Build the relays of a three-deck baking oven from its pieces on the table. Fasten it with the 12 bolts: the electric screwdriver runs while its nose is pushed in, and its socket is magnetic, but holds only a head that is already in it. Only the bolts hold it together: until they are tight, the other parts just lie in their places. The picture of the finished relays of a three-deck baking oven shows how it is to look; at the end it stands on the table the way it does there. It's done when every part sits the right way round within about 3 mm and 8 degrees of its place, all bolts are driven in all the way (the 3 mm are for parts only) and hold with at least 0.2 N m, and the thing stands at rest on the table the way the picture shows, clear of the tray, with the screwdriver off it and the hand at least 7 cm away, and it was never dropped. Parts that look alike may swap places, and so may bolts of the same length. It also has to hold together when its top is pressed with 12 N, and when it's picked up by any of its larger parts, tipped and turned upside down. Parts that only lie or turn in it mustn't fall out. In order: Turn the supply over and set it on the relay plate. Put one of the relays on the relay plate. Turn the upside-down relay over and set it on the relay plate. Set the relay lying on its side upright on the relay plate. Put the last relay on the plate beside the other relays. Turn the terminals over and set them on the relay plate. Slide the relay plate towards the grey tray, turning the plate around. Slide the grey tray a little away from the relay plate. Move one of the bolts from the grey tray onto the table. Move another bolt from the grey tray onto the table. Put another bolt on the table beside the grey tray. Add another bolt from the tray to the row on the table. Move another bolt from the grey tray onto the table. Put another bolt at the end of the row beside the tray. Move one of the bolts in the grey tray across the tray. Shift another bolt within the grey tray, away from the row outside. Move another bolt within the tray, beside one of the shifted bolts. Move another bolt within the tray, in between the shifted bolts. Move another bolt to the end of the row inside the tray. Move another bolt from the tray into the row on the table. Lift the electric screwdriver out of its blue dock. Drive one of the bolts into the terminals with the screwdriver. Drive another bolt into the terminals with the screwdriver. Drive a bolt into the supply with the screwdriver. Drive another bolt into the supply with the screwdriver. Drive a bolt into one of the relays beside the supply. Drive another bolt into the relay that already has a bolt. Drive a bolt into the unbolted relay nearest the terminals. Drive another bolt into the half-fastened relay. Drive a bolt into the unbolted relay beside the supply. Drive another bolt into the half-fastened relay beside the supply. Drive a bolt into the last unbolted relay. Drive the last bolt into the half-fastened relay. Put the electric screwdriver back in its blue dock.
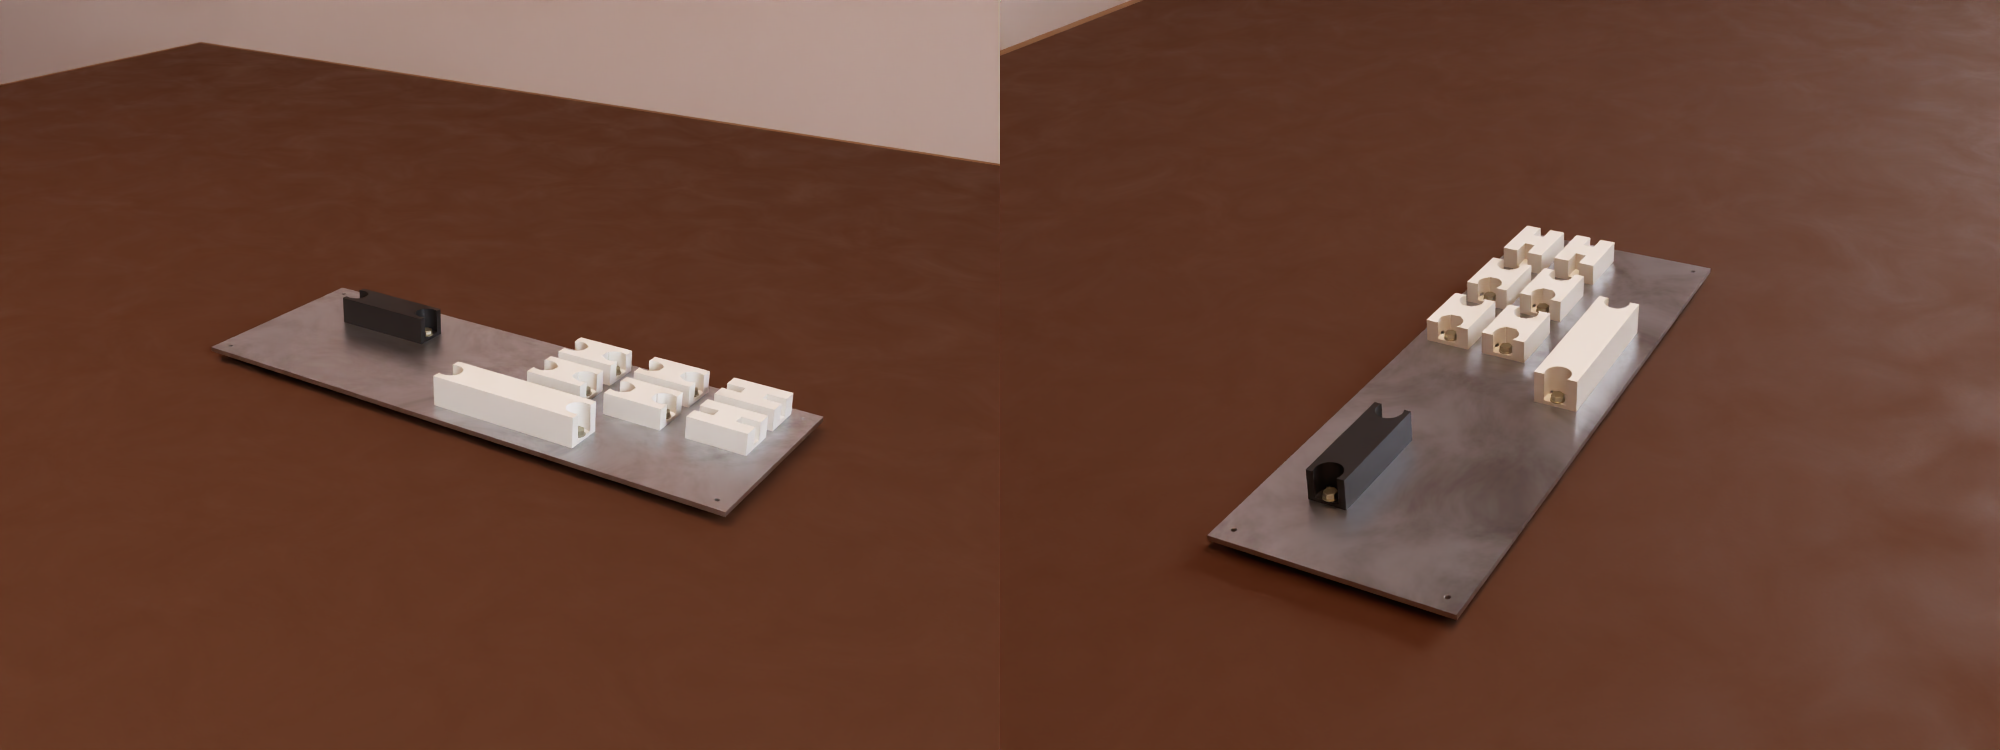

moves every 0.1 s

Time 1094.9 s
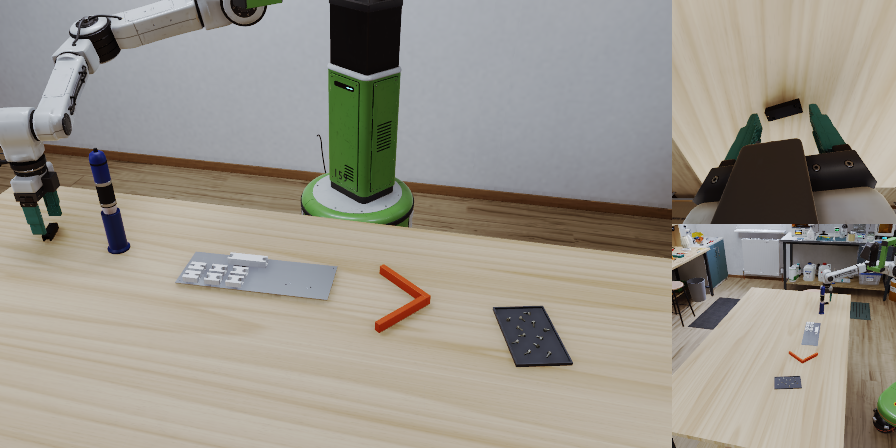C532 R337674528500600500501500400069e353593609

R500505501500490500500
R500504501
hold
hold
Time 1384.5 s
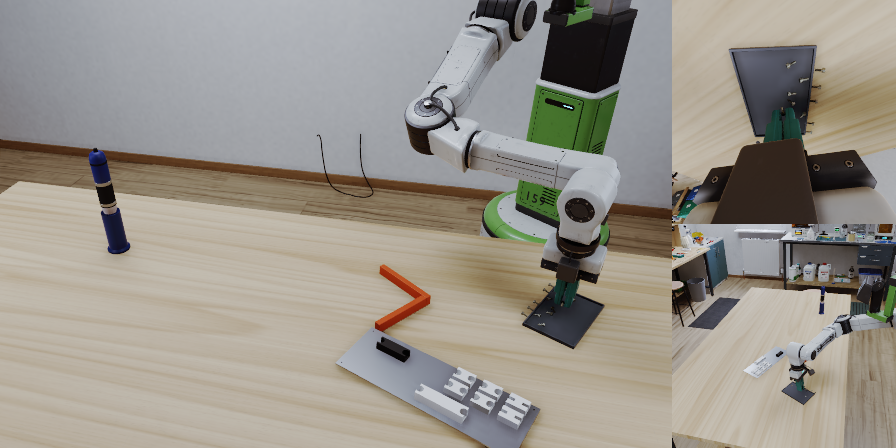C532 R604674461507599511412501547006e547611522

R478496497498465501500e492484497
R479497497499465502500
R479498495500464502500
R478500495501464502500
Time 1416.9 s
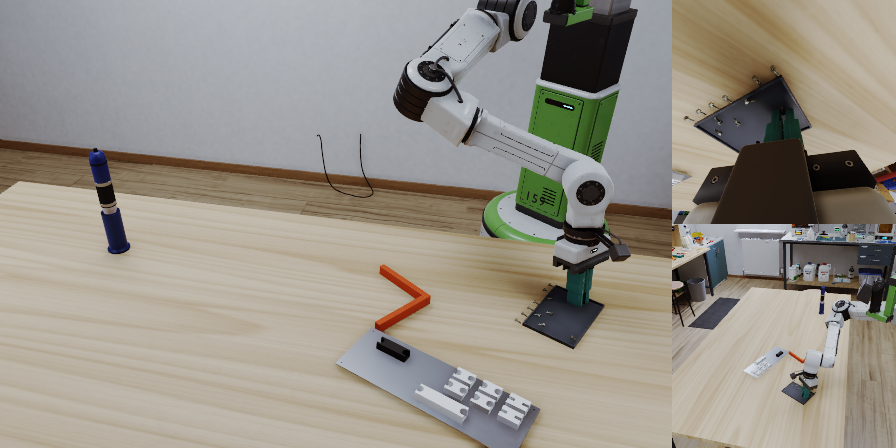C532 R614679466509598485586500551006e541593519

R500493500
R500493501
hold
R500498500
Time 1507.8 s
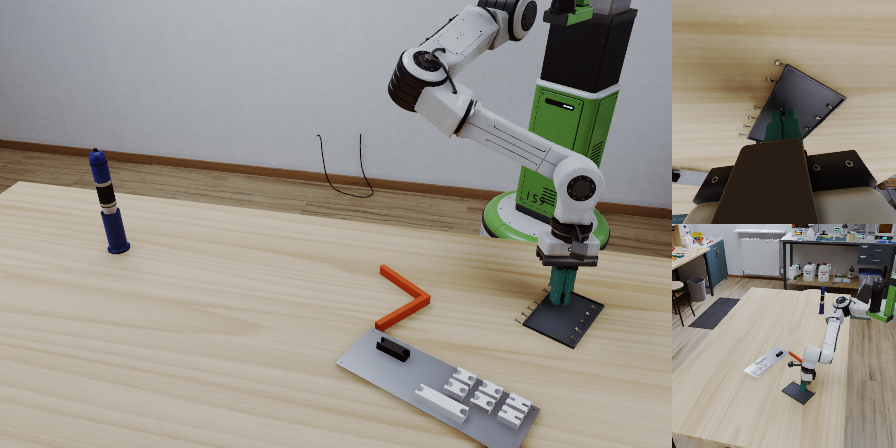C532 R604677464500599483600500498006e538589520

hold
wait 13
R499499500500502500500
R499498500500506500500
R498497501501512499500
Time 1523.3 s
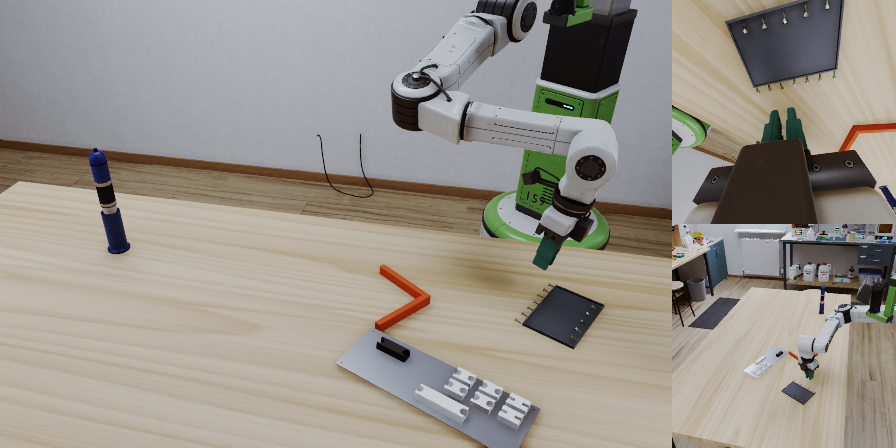C532 R597662474487598512433500426011e539600523

B507497500
B512495500
B517493500
B521491500
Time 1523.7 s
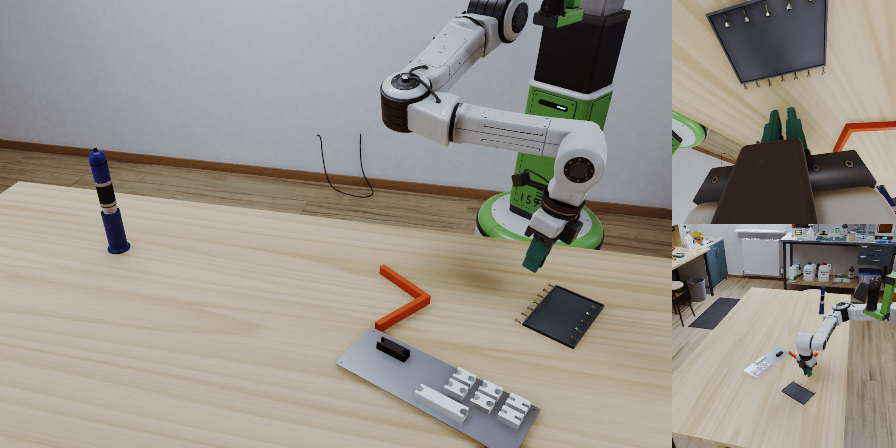C532 R590662471487598512433500426011e534600521

B525489500
B528488500
B532487500
B535485500
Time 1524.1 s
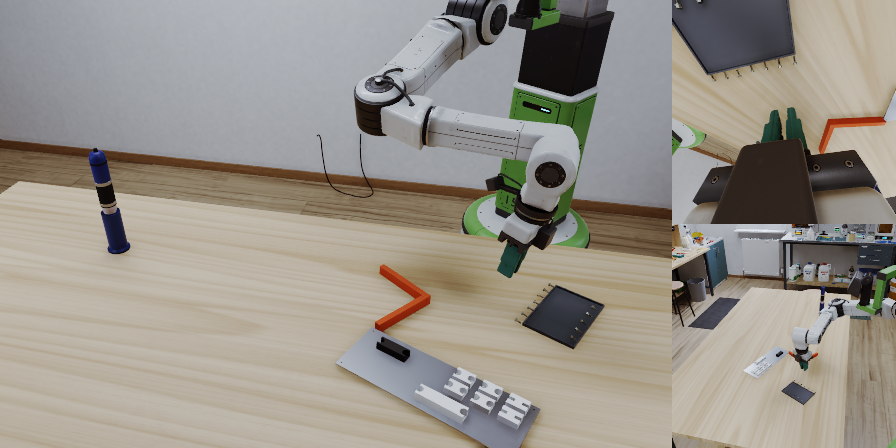C532 R577662467487598512433500426011e521600516

B537484499
B538484499
B539484500
B540483500
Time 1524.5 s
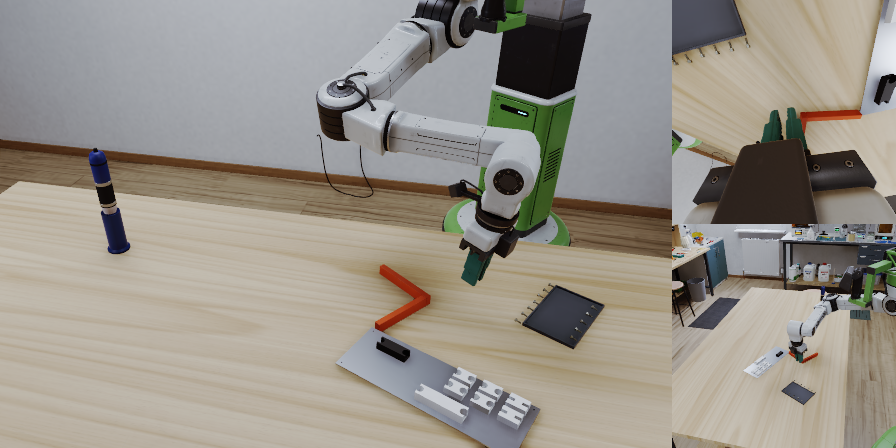C532 R559662461487598512433500426011e504600511

B540483500
B539483500
B537484500
B535485500
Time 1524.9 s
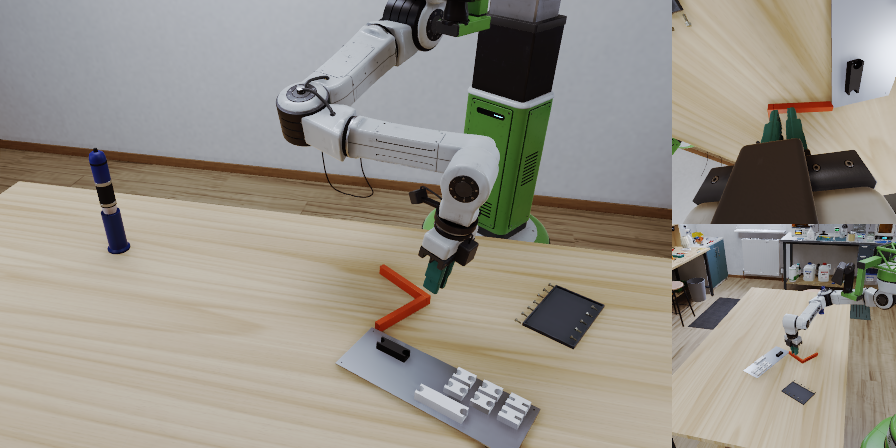C532 R541662456487598512433500426011e486600505

B532487499
B529488499
B526489500
B522491500
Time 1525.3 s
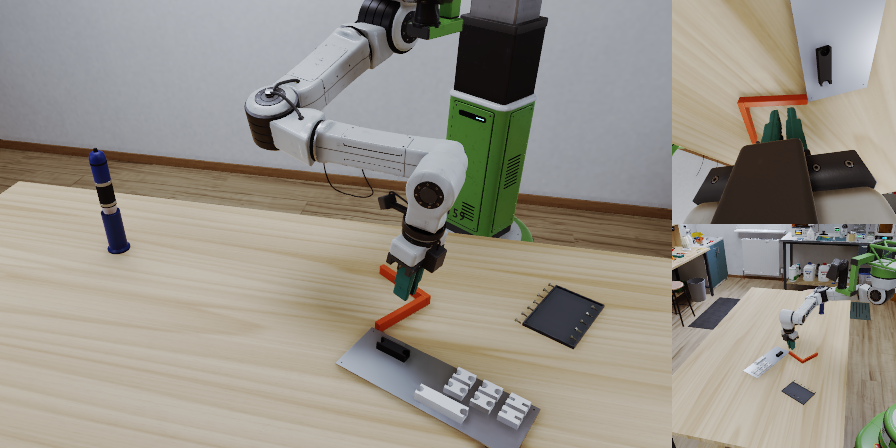C532 R528662451487598512433500426011e472600501

B518492500
B513494500
B508497500
hold
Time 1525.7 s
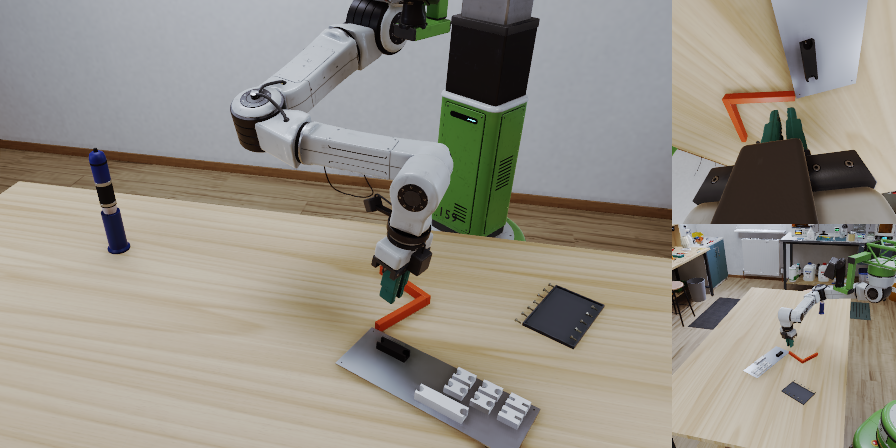C532 R524662450487598512433500426011e466600499

hold
hold
hold
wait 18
R500500500500500500540
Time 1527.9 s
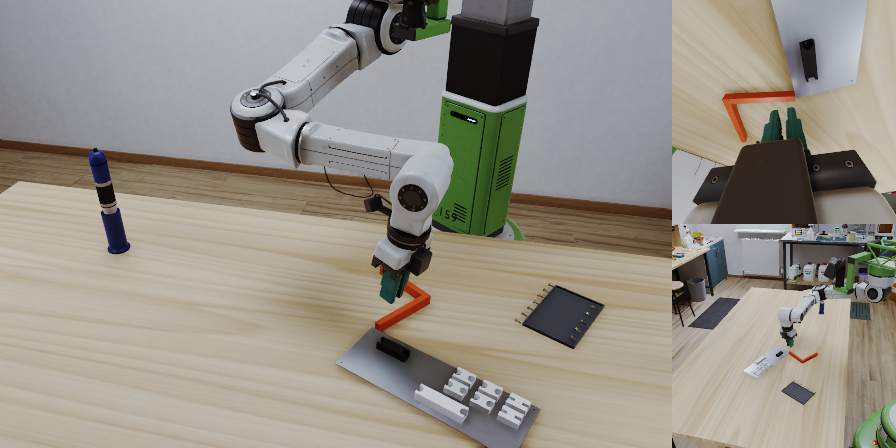C532 R524662450487598512433500426011e466600499

R498497501500501500540
R495493503499504500540e494491502
R488486505498508500540e486479505
R480478508498512501538
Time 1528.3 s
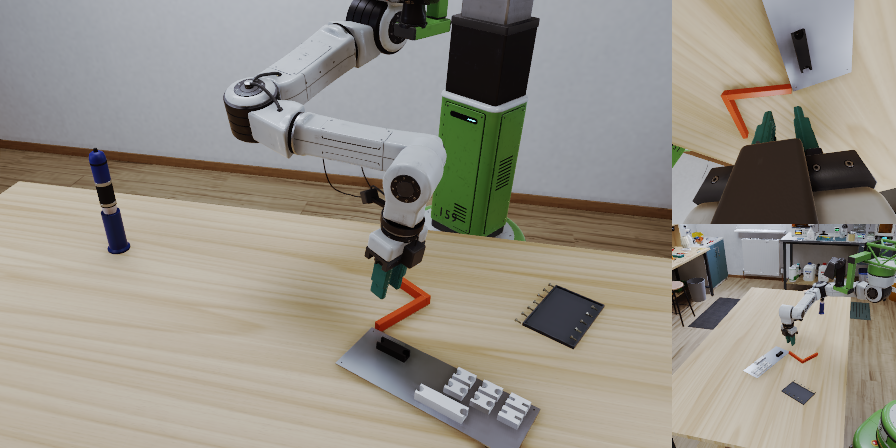C532 R520658451487599511427498432033e463596500

R471472512498517501500e474481519
R465470516497520501500e468472525
R459471518496522501500e466467530
R456474519497522501500
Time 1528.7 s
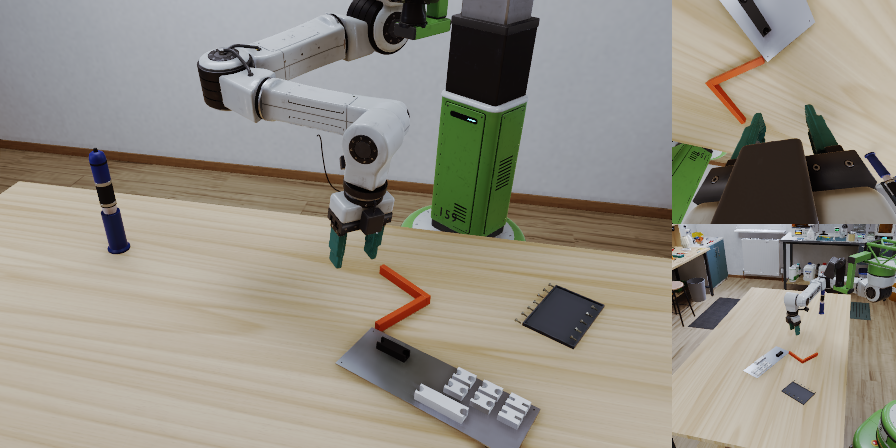C532 R505646458489599509410494456058e451585510

R454475519497522501500
R453477520497523501500e472486542
R451478521497523501500
R451480522497522500500
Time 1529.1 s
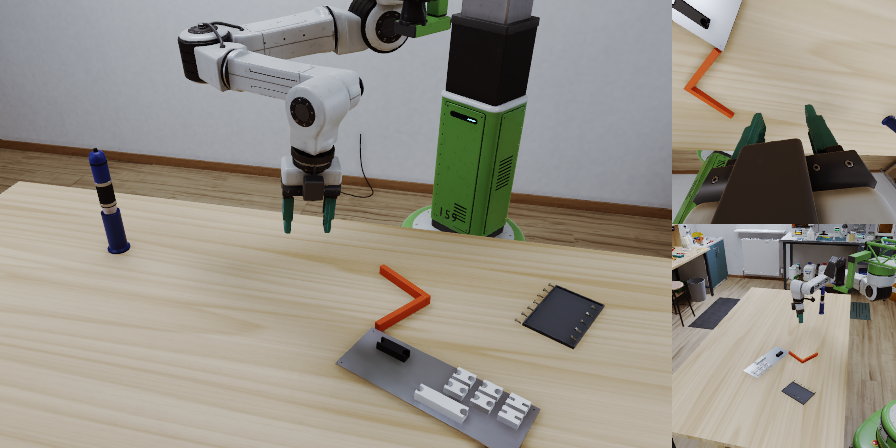C532 R484636467491599508401492488058e439578528

R452483522498522500500
R452484521498522501500e484490544
R451485521498522501500
R450486521497522500500
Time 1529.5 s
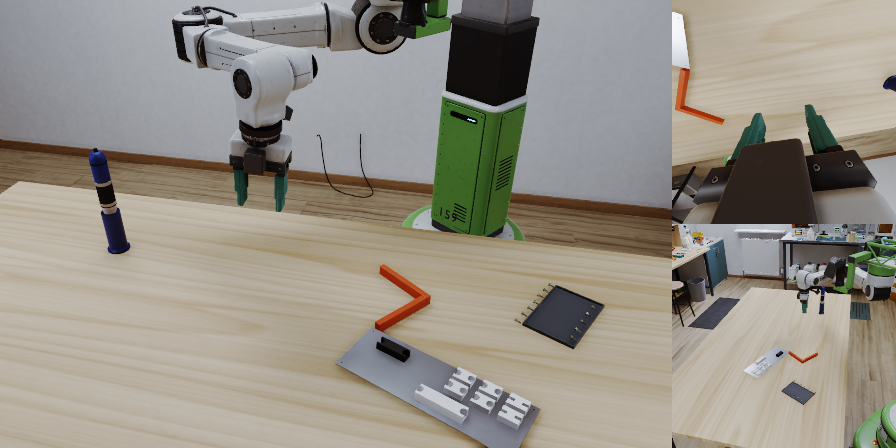C532 R464630476493600507403492521058e432575547

R450487522497522500500
R451488523498522500500e495493541
R451489523498522500500
R450490523498523500500
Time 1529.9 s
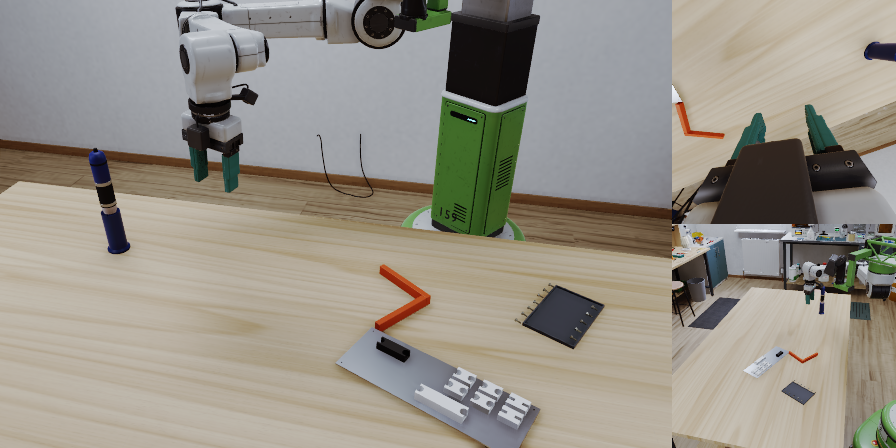C532 R443625486495600505415494552058e429573565

R450492523498523500500
R451489523498522501500
R451490523499522500500e502493525
R451490522498522500500
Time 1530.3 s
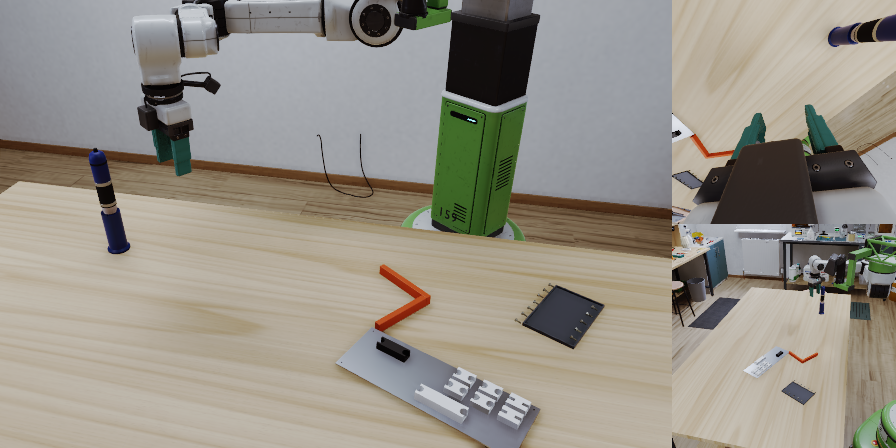C532 R422620495497600504436495577058e430572578

R450490522498522500500
R450492523499522500500
R450490523499523500500
R450490522498522500500e501492506
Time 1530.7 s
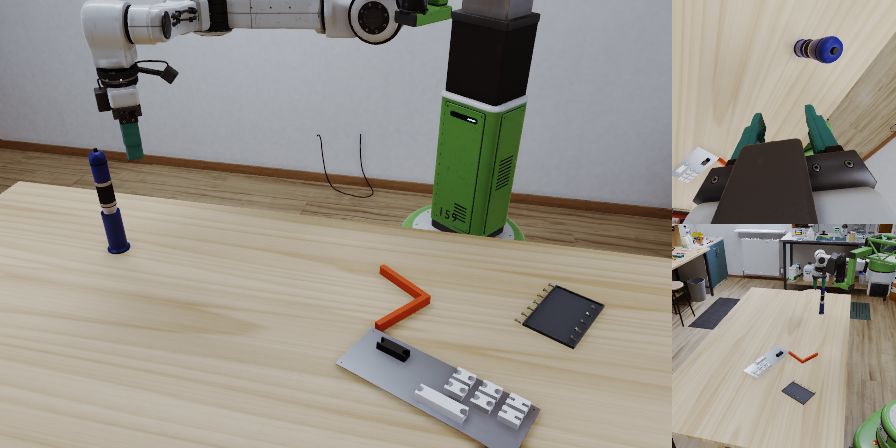C532 R401617505499600502465498594058e430571584

R451491521499521500500
R455495520499520499500
R463501516499516499500
R472502513499512500500
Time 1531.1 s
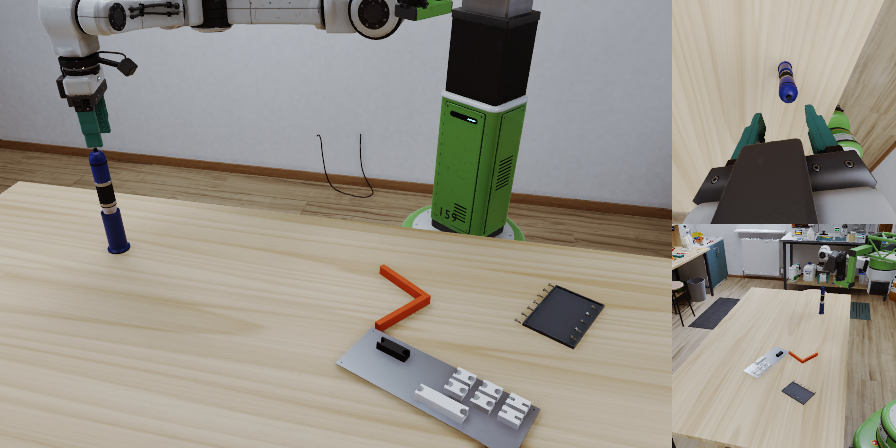C532 R383615513501600500490500600058e430569584

R483504508500507501500
R493505504500503501500
R499504500
hold
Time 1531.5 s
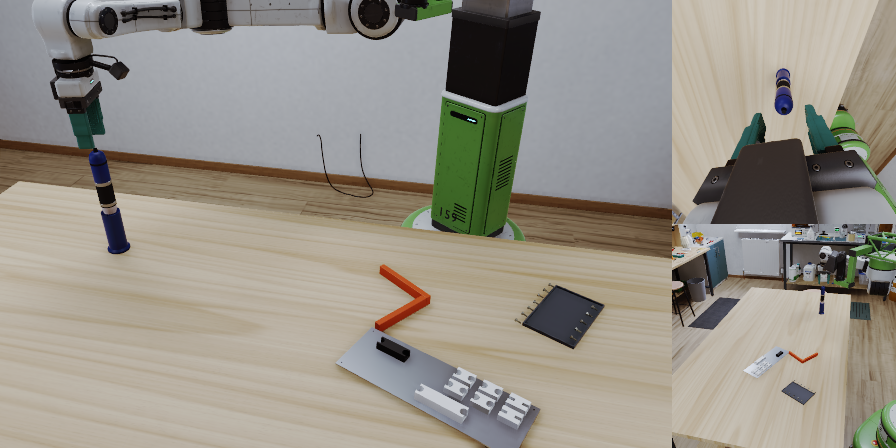C532 R380617515500600500495500600058e430570583

R501500500500500500500
hold
hold
hold
R500500500
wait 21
R500500500
R500503500
R500508500
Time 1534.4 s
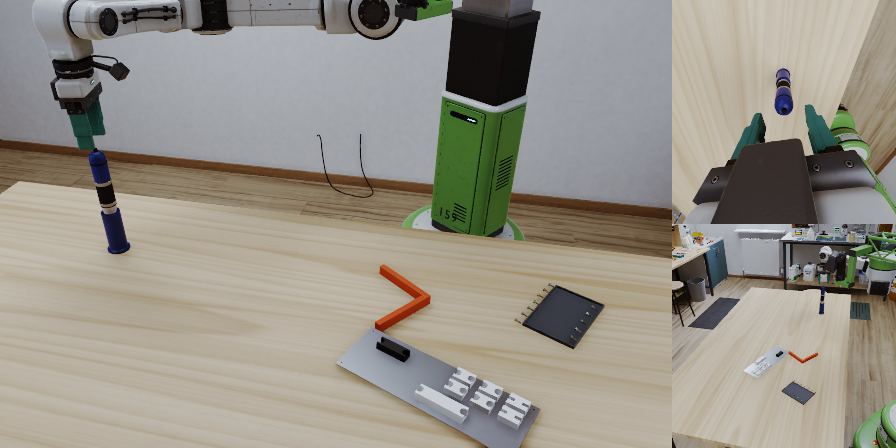C532 R380618515501600500495500600058e430571583

R501516500
R501522501
R501527501
R500528500
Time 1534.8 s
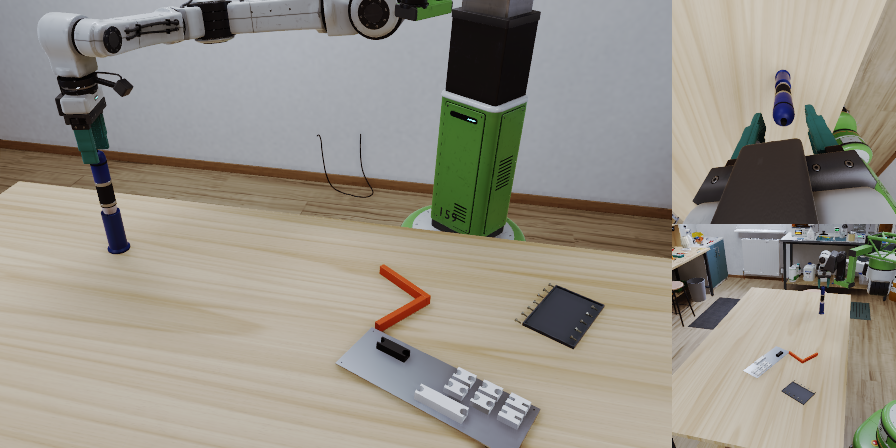C532 R380627515501600500495500600058e431576584

R500527499e502512499
R500525499
R501521500
R501517500
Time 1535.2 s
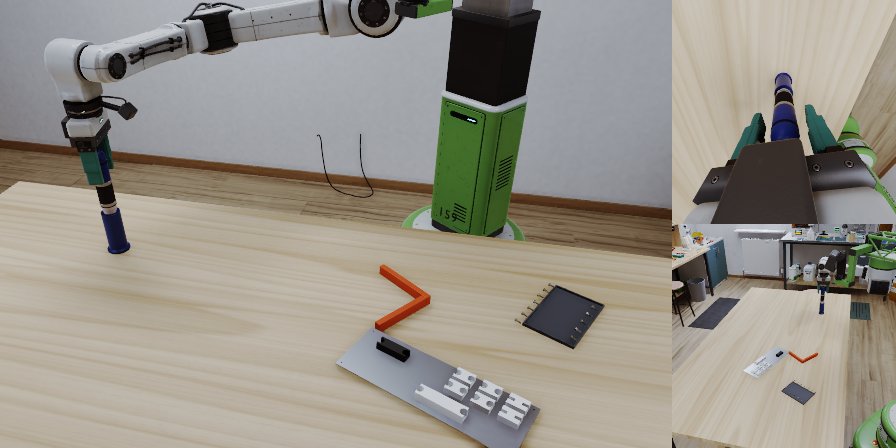C532 R380638514501600500495500600058e432581583

R500509500
R499505500
hold
hold
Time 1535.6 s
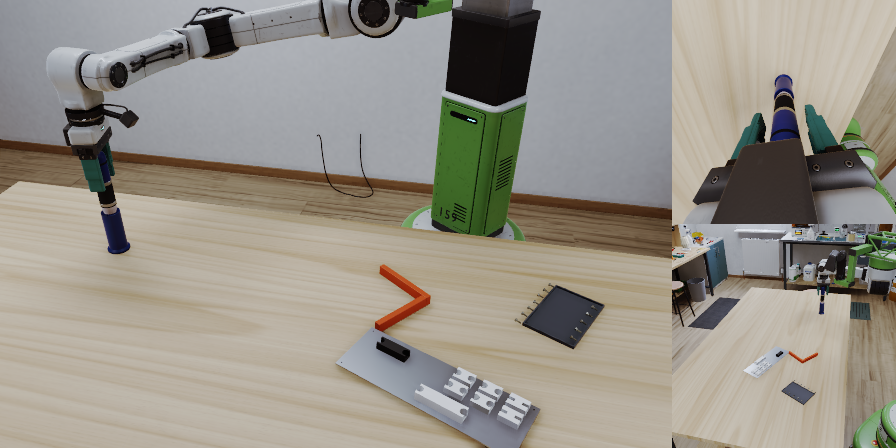C532 R380640514501600500495500600058e432583583

R501499500500500500460
R501499500500500500460
R500500500500500500460
hold
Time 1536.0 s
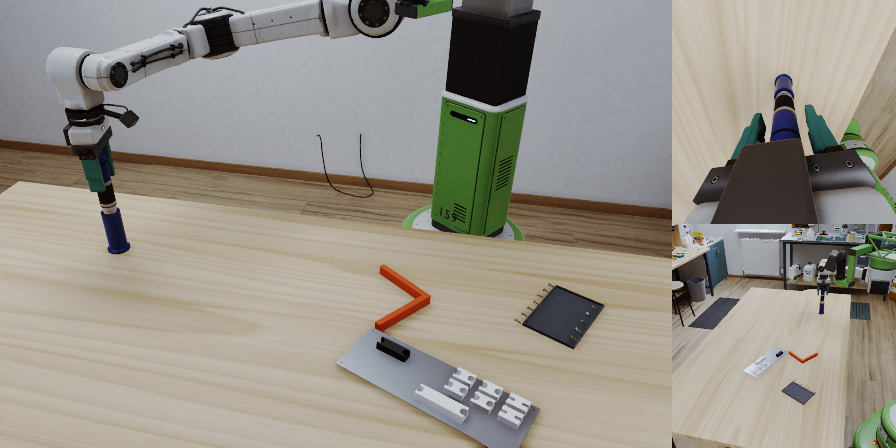C532 R380640514501600500495500600057e432583583

hold
R500499500500500500463
hold
hold
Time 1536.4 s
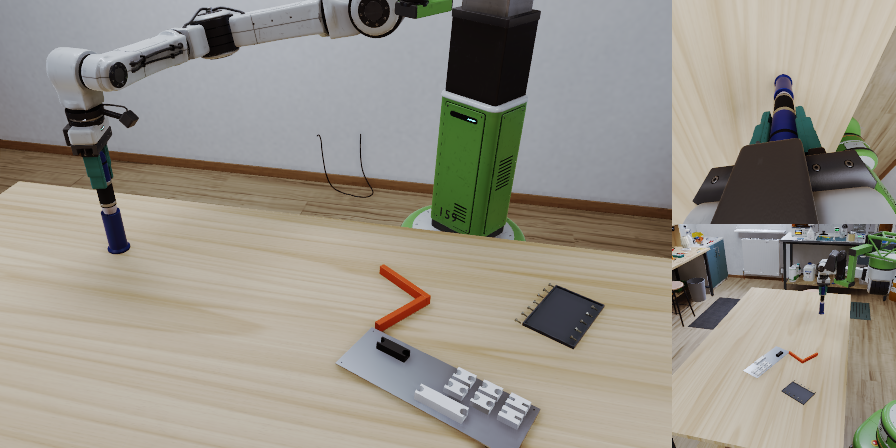C532 R380640515501600500495500600033e432583583

hold
R501498500
R501496500
R501490500
R500483500
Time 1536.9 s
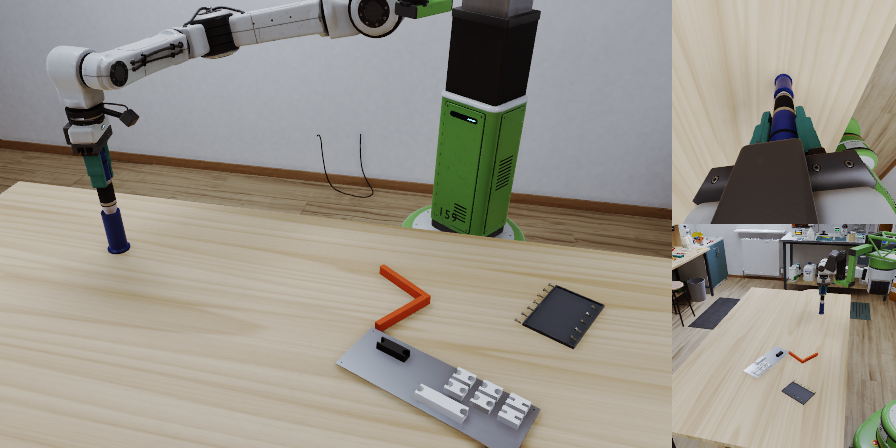C532 R380639514501600500495500600033e432583583

R500476501
R500470500e497482501
R500466500
R500463500
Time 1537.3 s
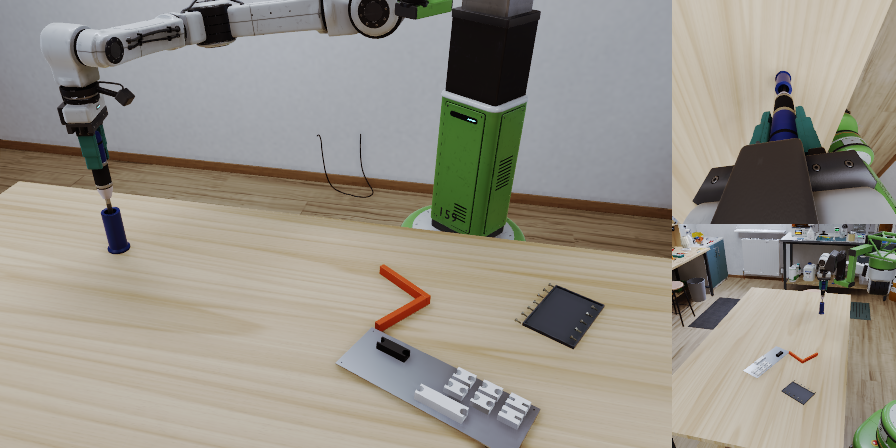C532 R380628514501600500495500600033e431576583

R501464500
R501466500e498480499
R500473500
R499481500
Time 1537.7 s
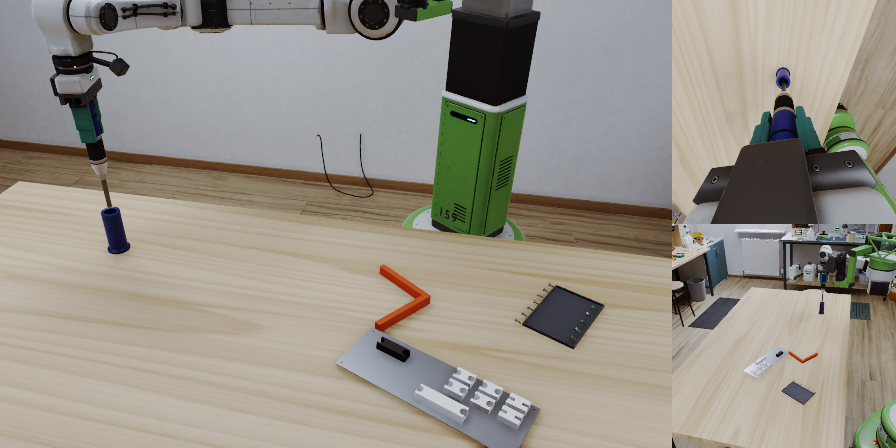C532 R380614515501600500495500600033e430569583

R499490500
R500495500
hold
R500499500
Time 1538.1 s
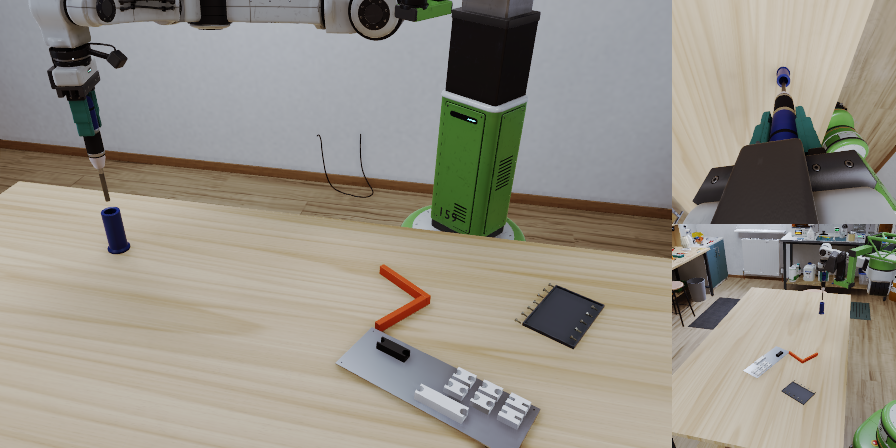C532 R380612514501600500495500600033e430568583

hold
hold
hold
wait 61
R502499501499501499500
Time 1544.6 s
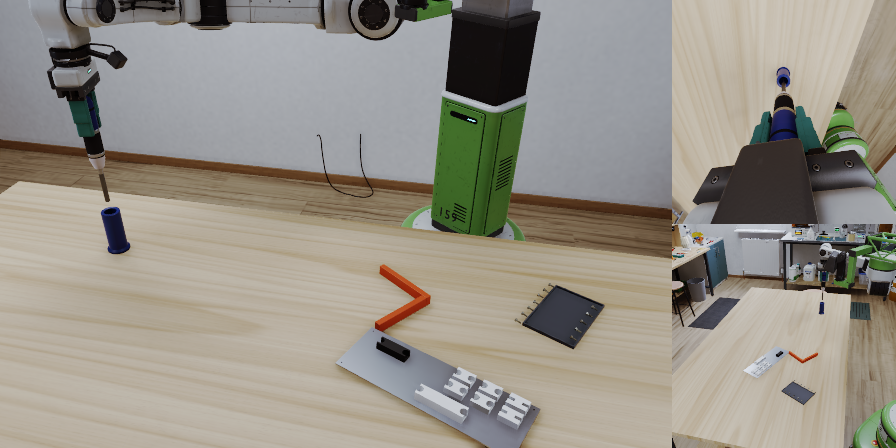C532 R380612514501600500495500600033e430568583

R505499502498501498500
R510500503496501495500
R515501504493502491500
R519504506490503488500
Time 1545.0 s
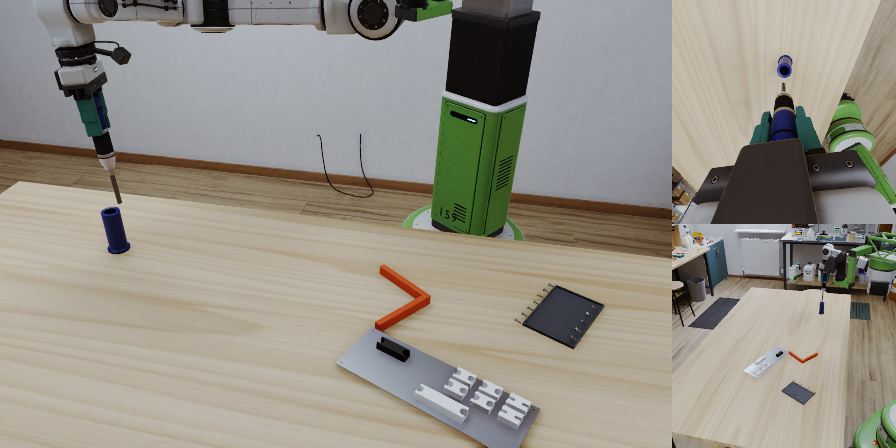C532 R385613516510599492498508600033e431570586

R524507507489503486500e506518523
R527510508488503485500
R528512508488503484500
R528514507488504484500
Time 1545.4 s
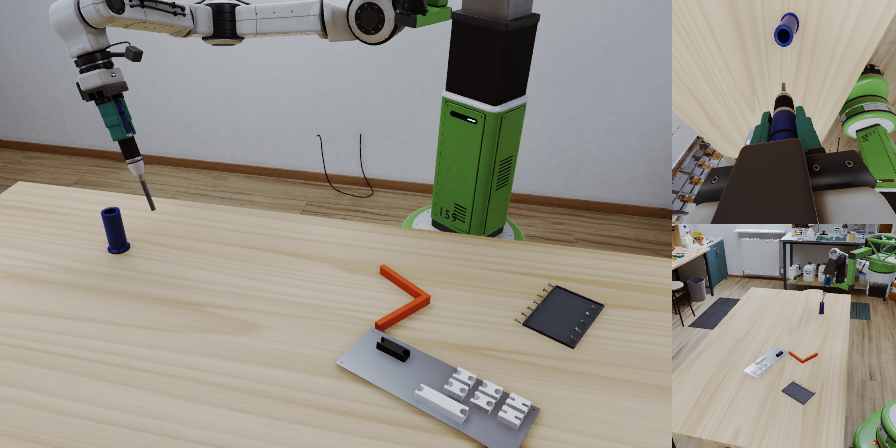C532 R396618519530592474507525597033e434580596

R529518506488504484500e515530520
R530520506488503484500
R530520506488503484500
R531524506489502483500
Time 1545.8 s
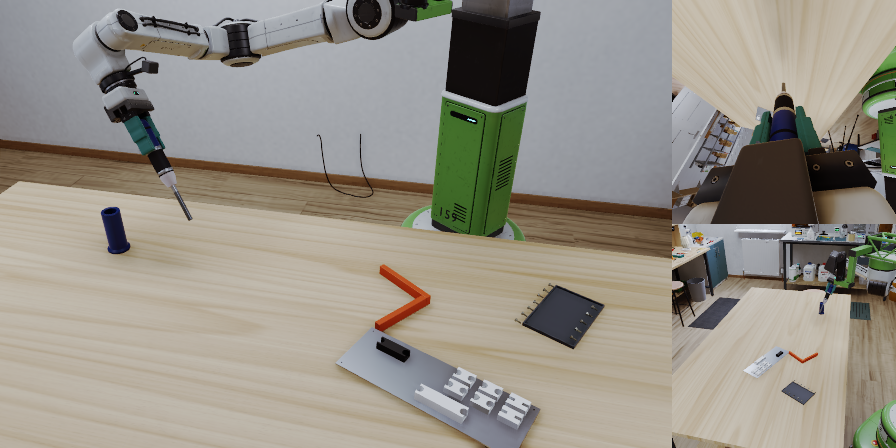C532 R409627521548577457519539590033e441594604

R531525505489502483500
R532528504489502483500
R533530503489502483500e527538508
R533532501490502484500
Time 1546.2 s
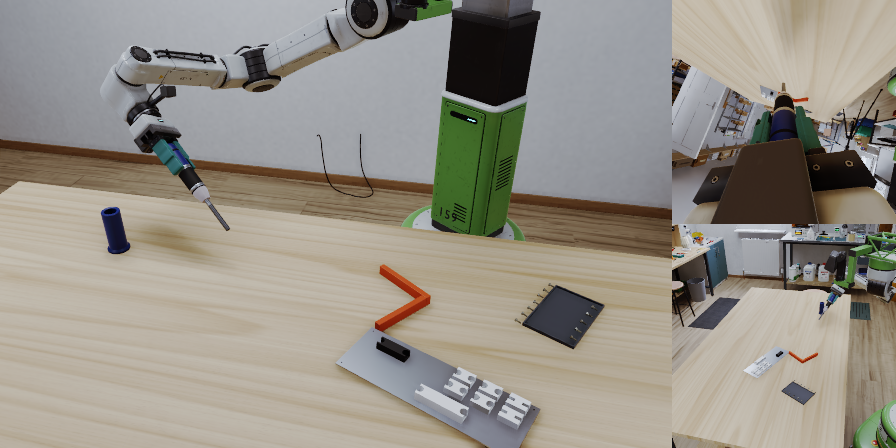C532 R422640522563555445532546583033e451611608

R532535500490502484500
R529534500491501485500
R523530500492501487500
R517522500495501491500
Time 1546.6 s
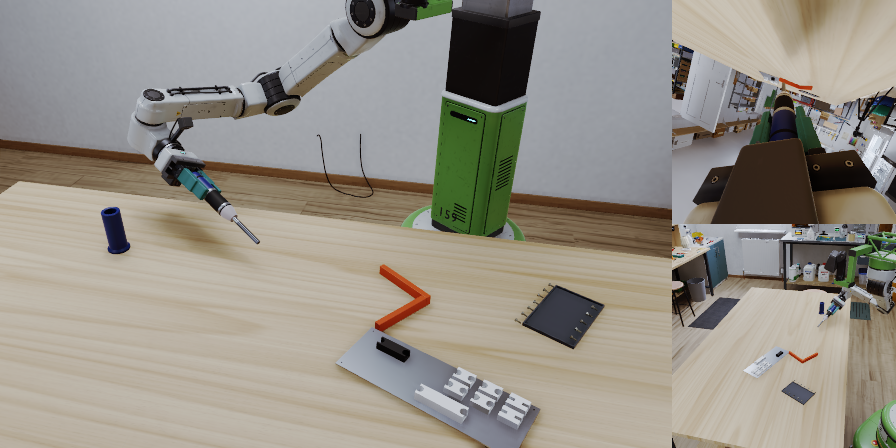C532 R434654522570534438543549576033e462625607

R511514500497500495500
R505507500498500498500
hold
hold
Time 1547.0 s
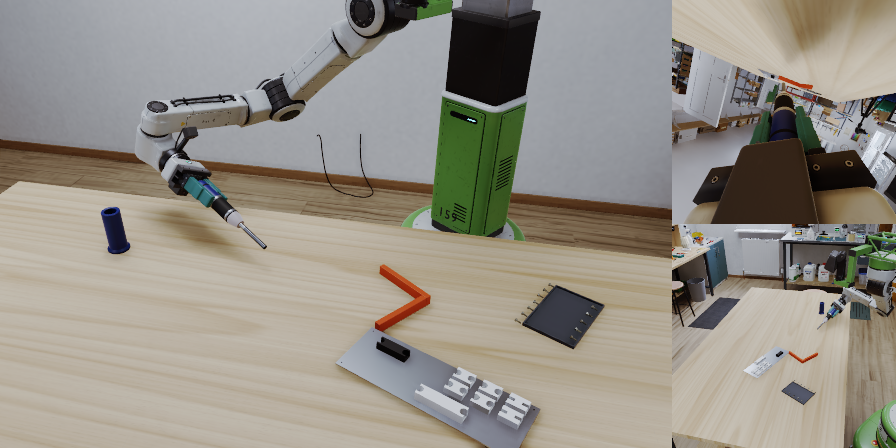C532 R436657522571531437545549575033e465629606

R500498500500500499500
hold
hold
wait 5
B498503500
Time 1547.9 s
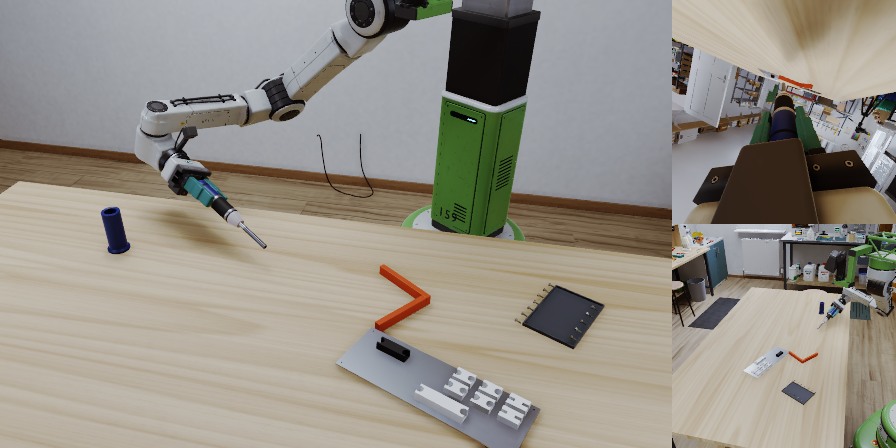C532 R436656522571531437545549575033e465629606

B495508500
R501499500 B493513500
B490518500
B487523500
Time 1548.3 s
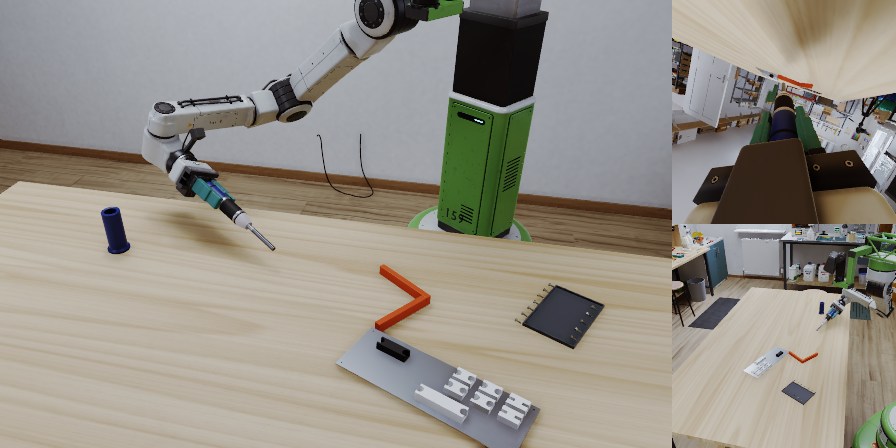C532 R441657520571531437545549575033e471629604

B484527500
B481532500
B479536501
B477539501
